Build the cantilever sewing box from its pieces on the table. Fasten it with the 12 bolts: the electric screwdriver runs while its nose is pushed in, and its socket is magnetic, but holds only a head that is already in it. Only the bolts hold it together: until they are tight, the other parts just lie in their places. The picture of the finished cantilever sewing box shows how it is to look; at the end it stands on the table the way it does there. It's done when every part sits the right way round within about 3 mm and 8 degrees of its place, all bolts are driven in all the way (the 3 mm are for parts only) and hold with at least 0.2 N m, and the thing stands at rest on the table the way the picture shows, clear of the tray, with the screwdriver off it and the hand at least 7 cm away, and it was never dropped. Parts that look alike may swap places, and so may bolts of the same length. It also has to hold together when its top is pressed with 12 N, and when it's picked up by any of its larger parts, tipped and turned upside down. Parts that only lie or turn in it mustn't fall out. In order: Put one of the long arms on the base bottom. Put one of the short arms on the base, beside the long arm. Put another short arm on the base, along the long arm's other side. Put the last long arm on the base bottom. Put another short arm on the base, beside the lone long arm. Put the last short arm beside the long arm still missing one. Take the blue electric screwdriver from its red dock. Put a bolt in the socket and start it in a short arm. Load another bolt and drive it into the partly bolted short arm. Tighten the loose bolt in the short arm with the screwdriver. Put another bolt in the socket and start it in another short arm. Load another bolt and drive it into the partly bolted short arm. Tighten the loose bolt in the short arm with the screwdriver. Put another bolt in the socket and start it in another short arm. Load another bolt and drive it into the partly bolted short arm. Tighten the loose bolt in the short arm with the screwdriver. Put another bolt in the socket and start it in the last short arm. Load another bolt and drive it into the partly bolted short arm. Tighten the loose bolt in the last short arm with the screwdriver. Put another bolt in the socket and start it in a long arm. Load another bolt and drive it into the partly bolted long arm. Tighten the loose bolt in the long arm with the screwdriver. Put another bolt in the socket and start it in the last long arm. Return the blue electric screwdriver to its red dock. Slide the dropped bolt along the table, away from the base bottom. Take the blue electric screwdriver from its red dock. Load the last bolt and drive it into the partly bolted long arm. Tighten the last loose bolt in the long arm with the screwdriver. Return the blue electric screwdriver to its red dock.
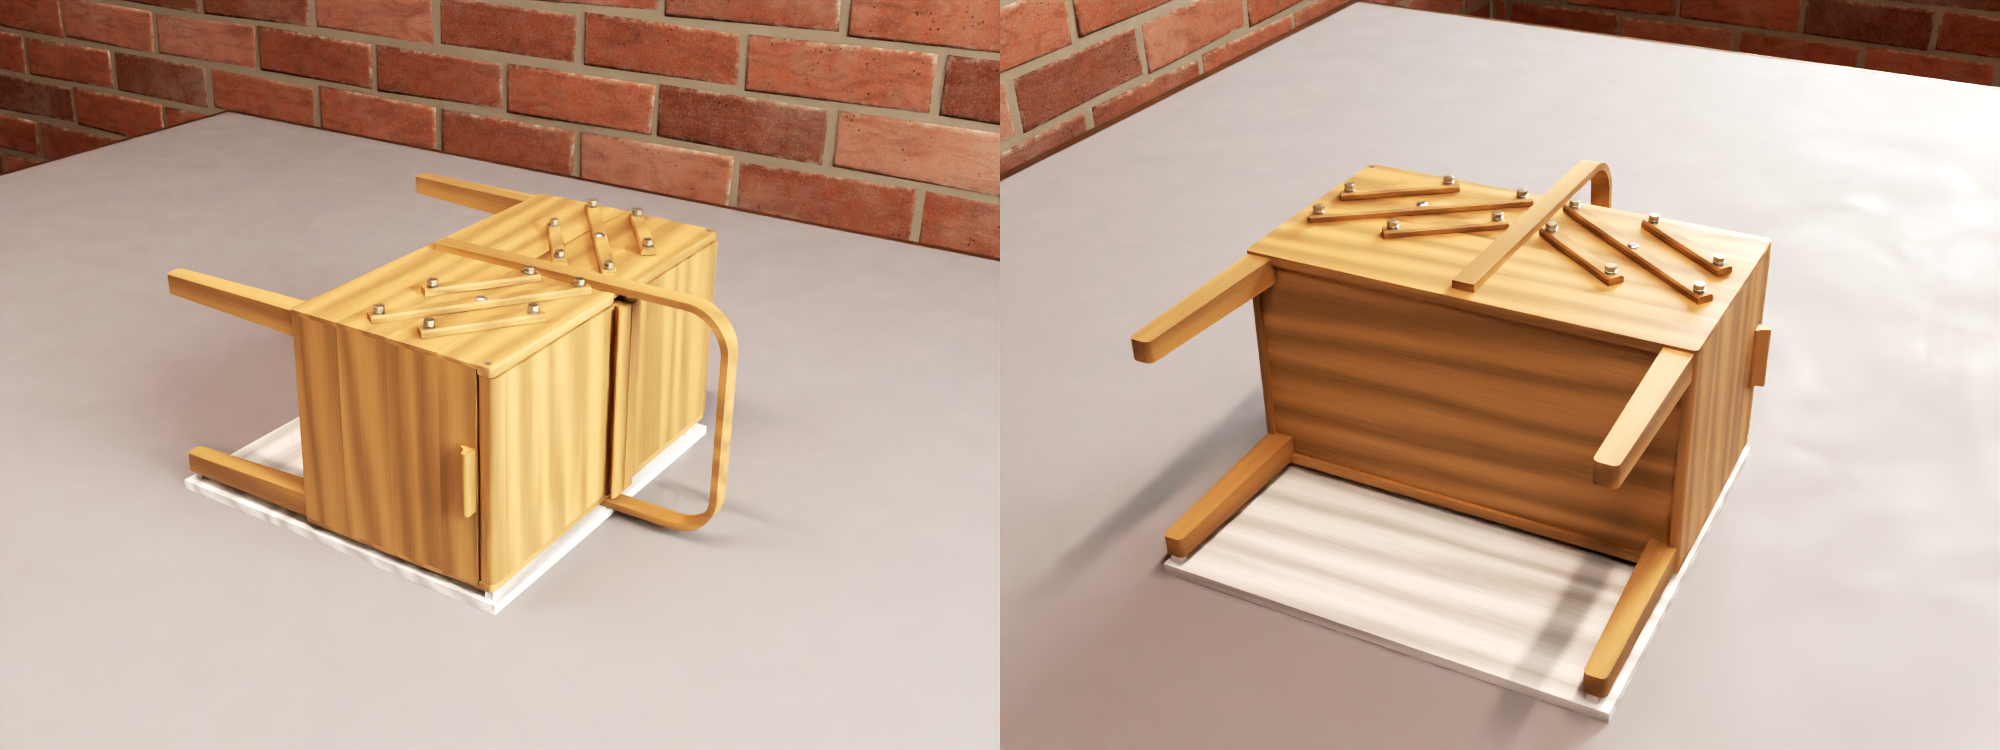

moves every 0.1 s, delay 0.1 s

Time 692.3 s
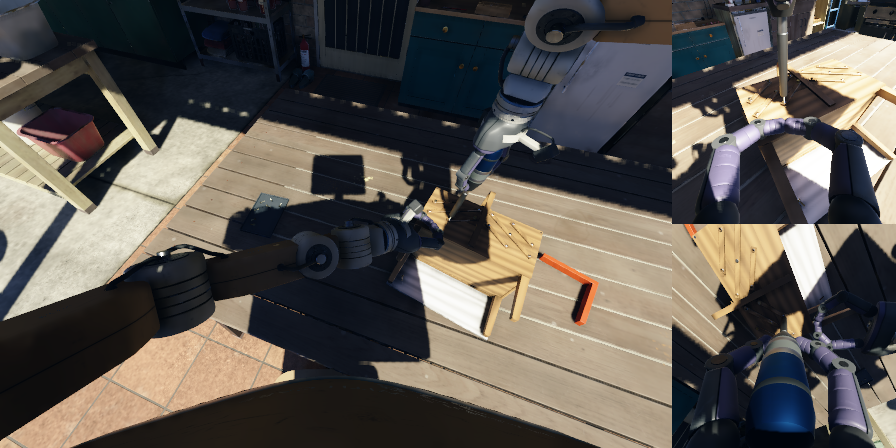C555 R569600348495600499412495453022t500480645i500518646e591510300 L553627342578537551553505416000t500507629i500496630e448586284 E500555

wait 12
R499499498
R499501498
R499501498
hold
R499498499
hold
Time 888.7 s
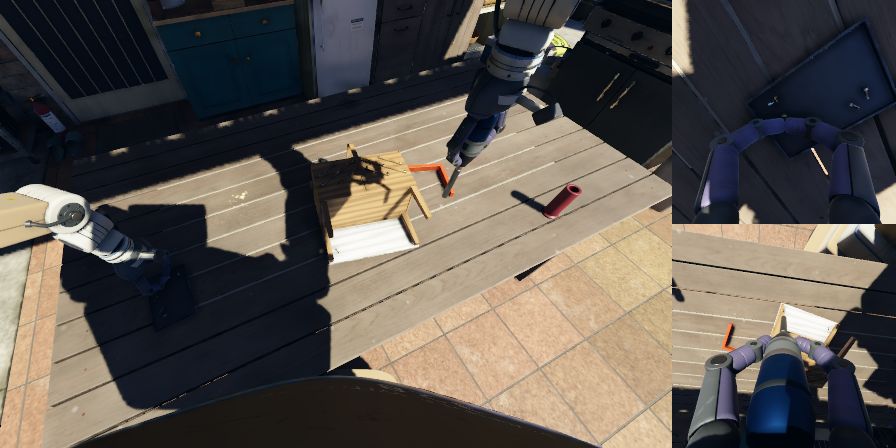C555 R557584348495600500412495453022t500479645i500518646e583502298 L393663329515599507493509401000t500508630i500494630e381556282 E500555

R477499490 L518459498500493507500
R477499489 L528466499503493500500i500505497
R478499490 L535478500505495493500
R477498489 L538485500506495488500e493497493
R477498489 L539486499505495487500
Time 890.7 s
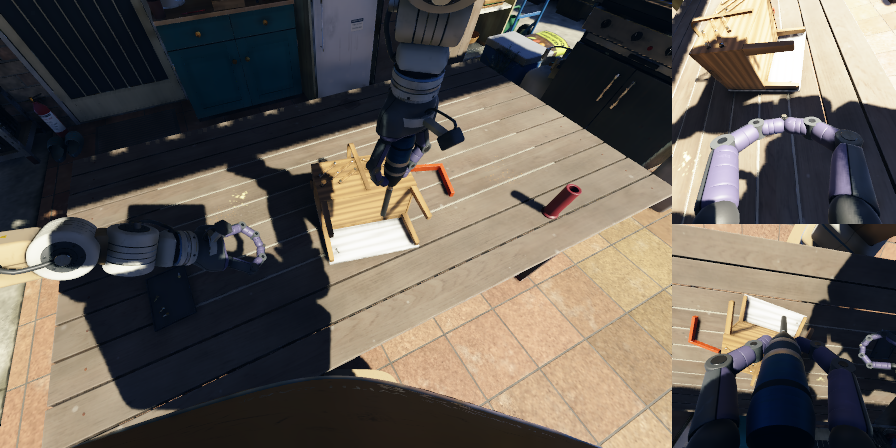C555 R527585338494600500412495453022t500479645i500518646e566501298 L465629331568558545540522411000t500507630i500494631e376564272 E500555

L540486498504498485500
L540486498504498485500
L541487498504497485500e520523505
L541487498504498485500
L540487498504498485500
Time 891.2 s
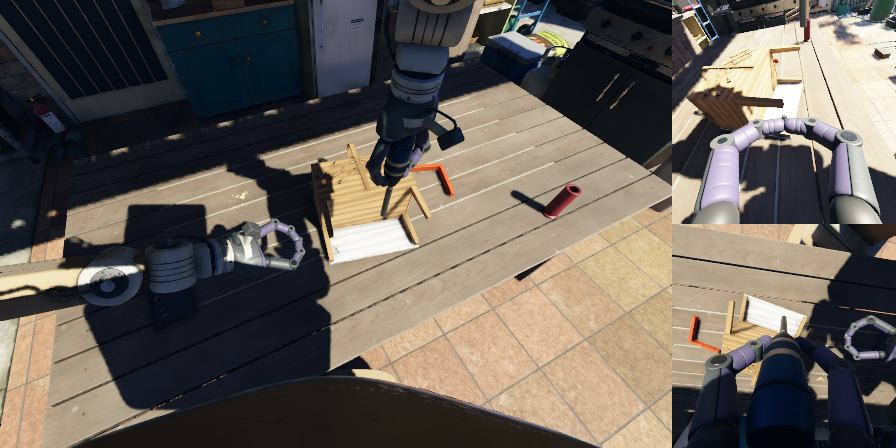C555 R527585338495600500412495453022t500479645i500518646e566501299 L486623331578535551549516414000t500507630i500494631e386576274 E500555

L539488498504498485500
L538489498504499485500
L537489499504499486500
L538490501503499487500
L536494504502499489500e536517505
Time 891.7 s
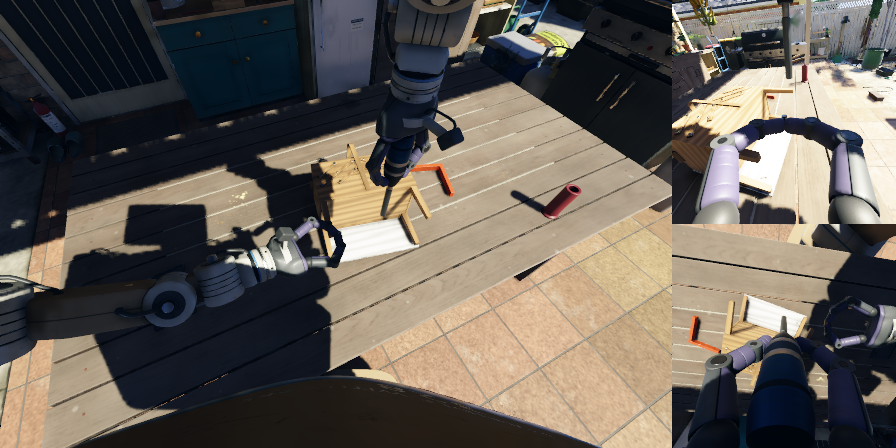C555 R527585338495600500412495453022t500479645i500518646e566501298 L504618331583512554553508416000t500507630i500494631e397587274 E500555

L535497506502500492500
L531500508502500495500
L528502509501500497500
L522504508
L516503507
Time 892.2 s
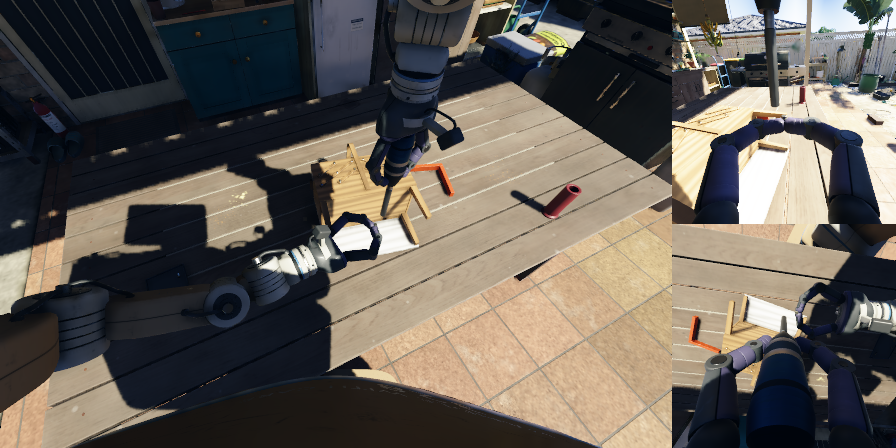C555 R527585338494600500412495453022t500479645i500518646e565501298 L521617335584499554554504416000t500507630i500494631e415593276 E500555

L509501504500499500500
hold
hold
hold
hold
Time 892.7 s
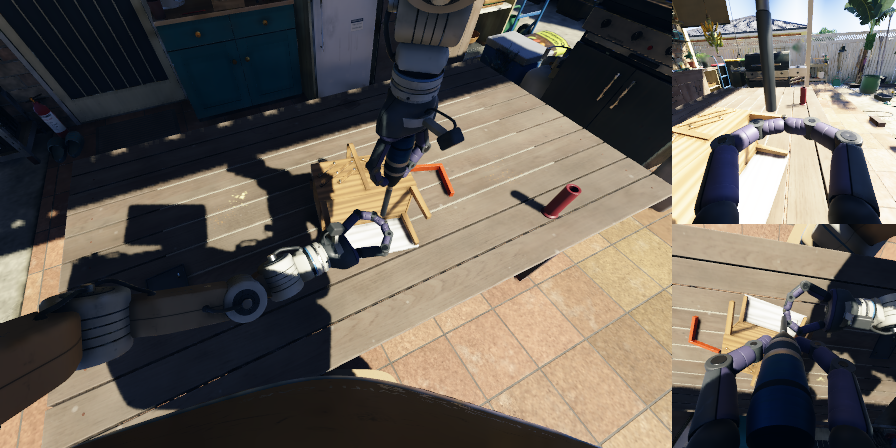C555 R527585338494600500412495453022t500479645i500518646e565501298 L526618337584499555555503417000t500507630i500494631e420594276 E500555

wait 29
Lt500498499
L500498500
L499498501
R501498497 L498498502
L497498502
R501497497 L498498502
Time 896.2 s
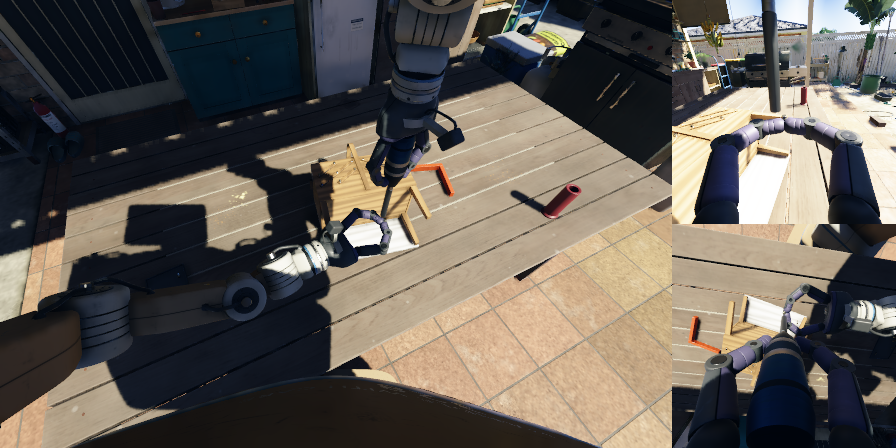C555 R527585337494600500412495453022t500479645i500518646e566501298 L525618338583499555555503417000t500507630i500494631e420594277 E500555

R501497497 L498498502
hold
L500498500
hold
Li500505496
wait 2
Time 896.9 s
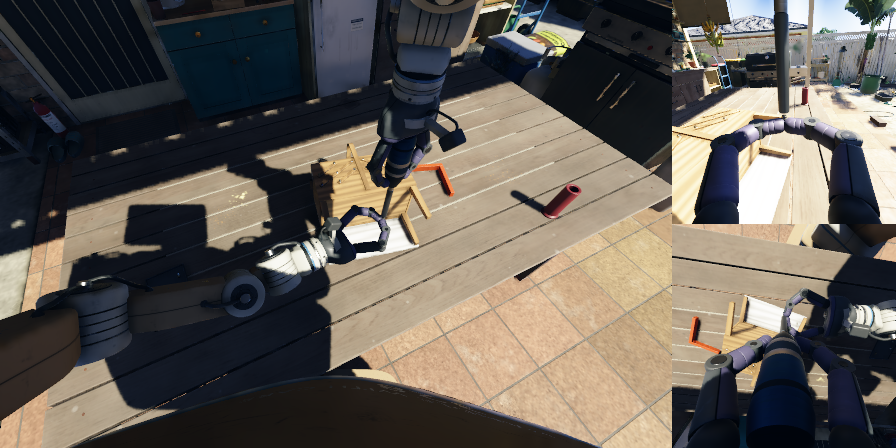C555 R527585337494600500412495453022t500479645i500518646e566501298 L525617339583499555555503417000t500507630i500494630e420594277 E500555

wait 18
Lt500497498i500507495
L500497499t500496498i500508495
L499496499
L499495499
L500496499
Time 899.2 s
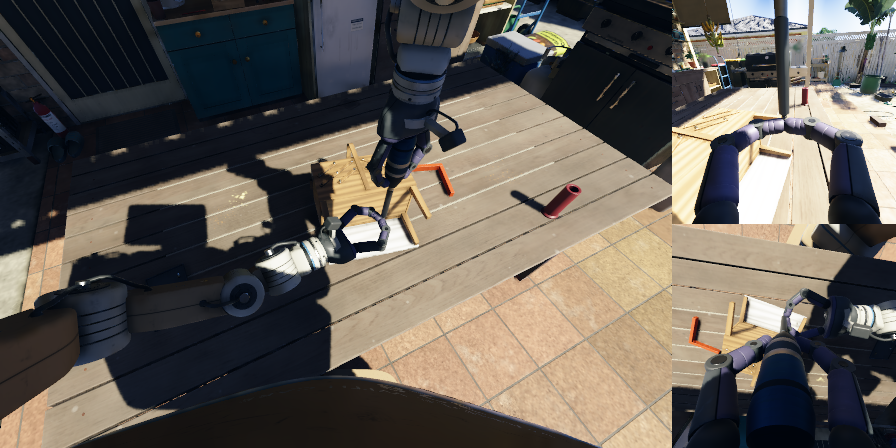C555 R527585337494600500412495453022t500479645i500518646e566501298 L524617339583499555555503417000t500507630i500494630e419593277 E500555

L500496499
hold
hold
hold
Li500508494
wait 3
R501498498500496500500
R500499499500478500500
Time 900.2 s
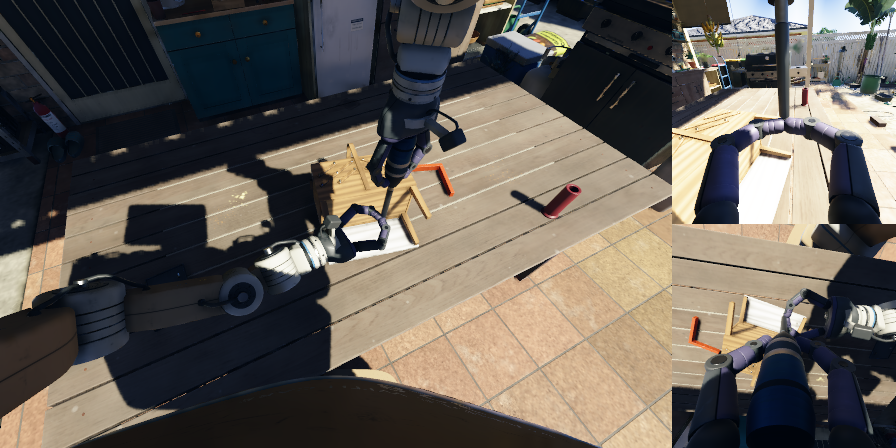C555 R527585337494600500412495452022t500479645i500518646e566501298 L524616339583499555555503417000t500507630i500494630e419593277 E500555

R500499500500458500500
R500498500500447500500e493490494
R501498499501445500500
R501497500501445500500
R500498500500444500500
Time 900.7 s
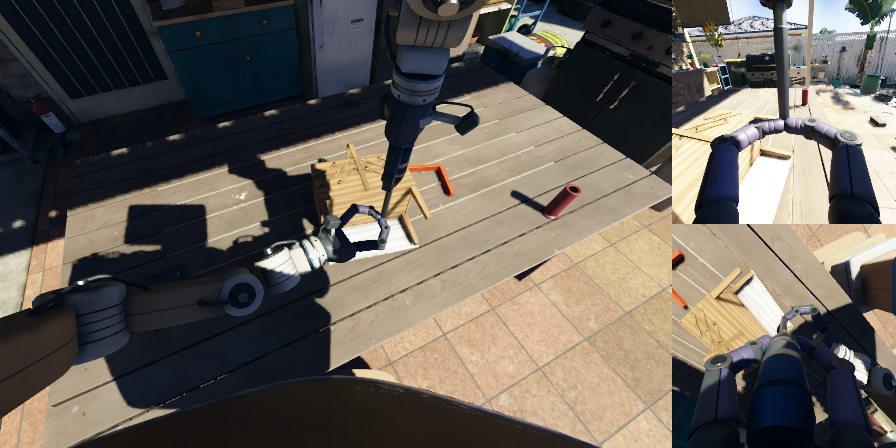C555 R525585337496600496474495404022t500479645i500518646e564496296 L524616339583499555555503417000t500507630i500494630e419593277 E500555

R500498501500445500500
R499498500500451501500e497501499
R500498499500490501500
R500498498501530501500 Lt500495497i500507496
R501498497501552501500 Li500506497
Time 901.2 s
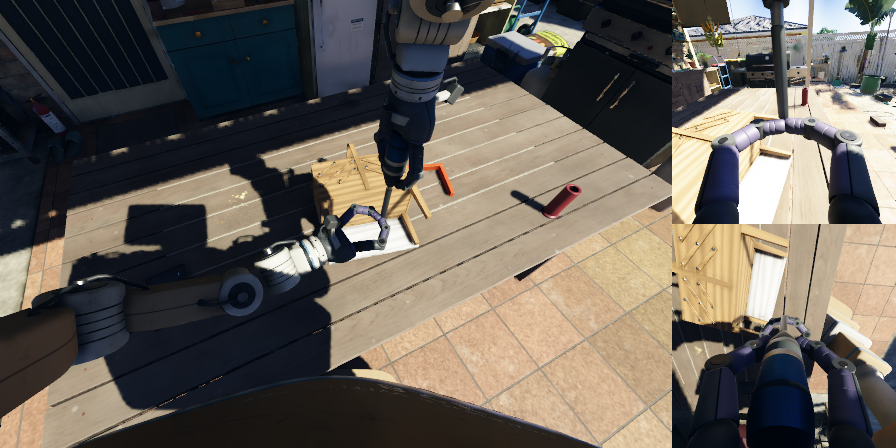C555 R524585337499600494531495405022t500479645i500518646e564496295 L524616339583499555555503417000t500507630i500495629e419593277 E500555

R501498496500555501500 L501498499
R500498496499556501500 Lt500497498
R499499496499556500500 Lt500498499i500504498
R499499496499555500500e499508505
R499498496500552500500e498502502
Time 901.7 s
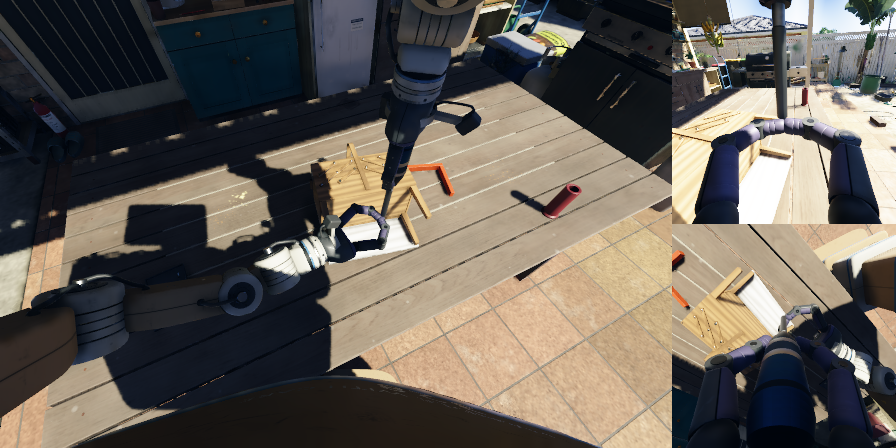C555 R526585337495600498437495422022t500479645i500518646e566501299 L524616339584499555555503417000t500506629i500495629e419593277 E500555

R499498497500533501500
hold
R500498498499502501500 Li500505498
Li500504498
hold
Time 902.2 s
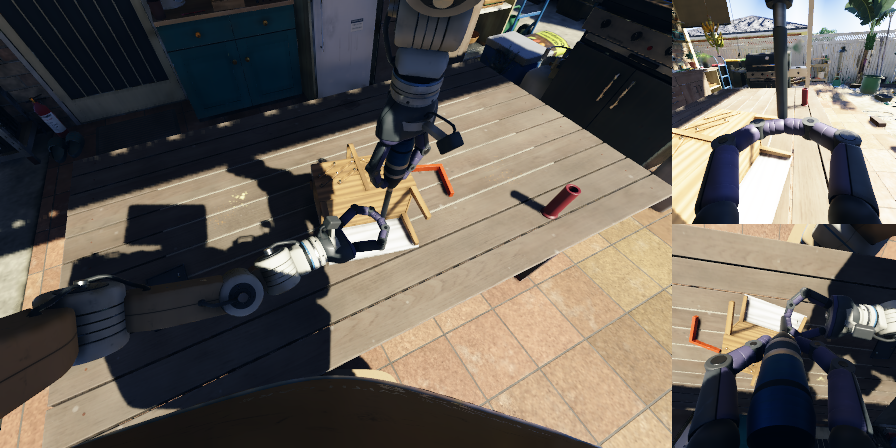C555 R526585337494600500412495453022t500479645i500518646e566502299 L524616339584499555555503417000t500506629i500496630e419593277 E500555

hold
L501497500
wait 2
L500498499
L500500499
L501502499
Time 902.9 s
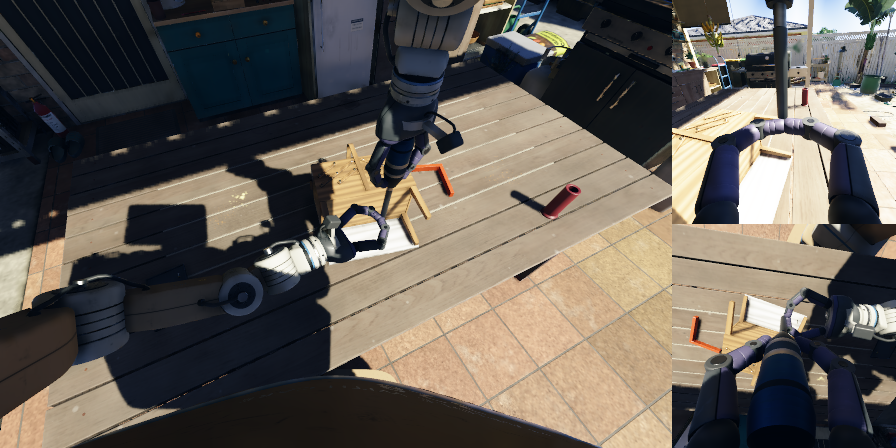C555 R526585337494600500412495453022t500479645i500518646e566502299 L524616339584499555555503417000t500506629i500496630e419593277 E500555

L501503499
R501498498 L501505499
L500506499
L500505499
R500498498 L501504500
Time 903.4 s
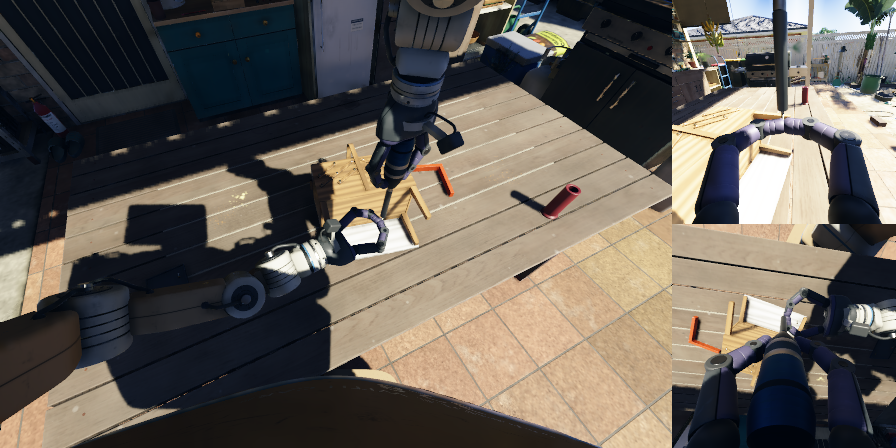C555 R527585337494600500412495453022t500479645i500518646e566502299 L524619339583499555555503417000t500506629i500496630e420594276 E500555

L501503499
hold
hold
hold
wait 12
L498499498
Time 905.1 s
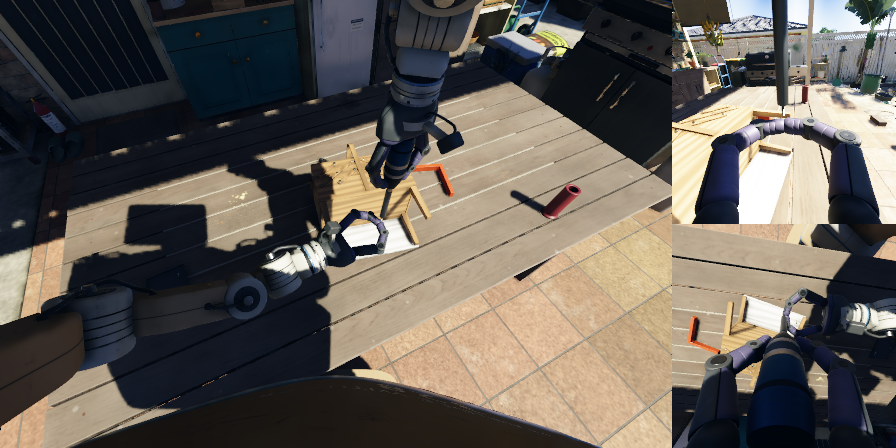C555 R526585337494600500412494453022t500479645i500518646e567502299 L524621339583499555555503417000t500506629i500496630e421595276 E500555

L491501494
L481503489e482499498
L469504484501500503500
L459505483502501507500t500498499
L454506488504501514500
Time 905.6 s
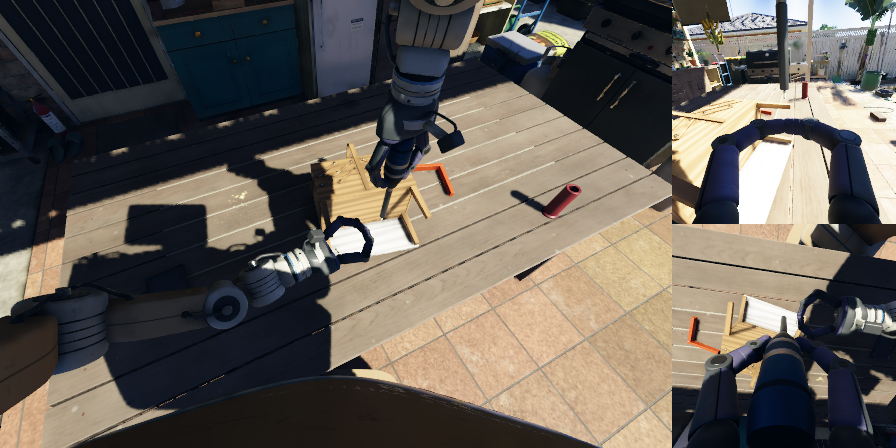C555 R526585337494600500412494453022t500479645i500518646e566502299 L515622334583501555555506417000t500506629i500496630e413594275 E500555

L452506494506502520500
L452506498506503524500e457465507
L451506500506505525500
L449506501506506526500i500504498
L450507500506507526500
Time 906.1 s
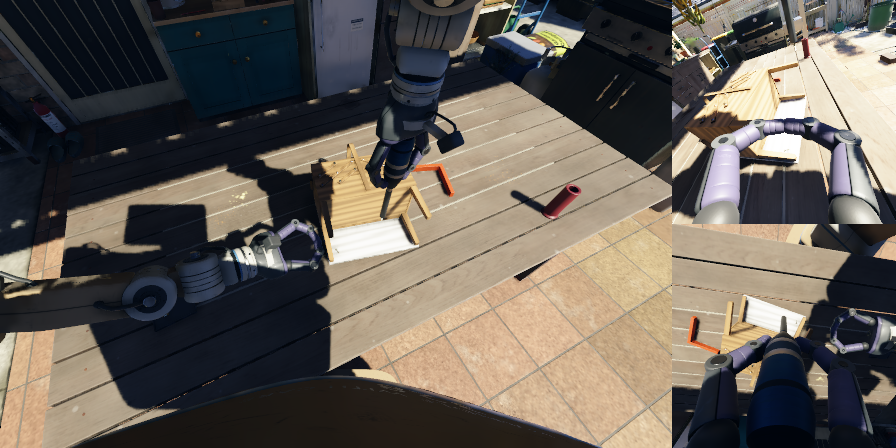C555 R527585337494600500412494453022t500479645i500518646e567502299 L489626332581528552543533416000t500506629i500496630e390580275 E500555

L451508499505509526500
L452508499505510526500
L451507501504511526500t500500499i500500499e484465504
L451507501503512526500t500503500i500496500
L451508502502513526500t500505501i500494501
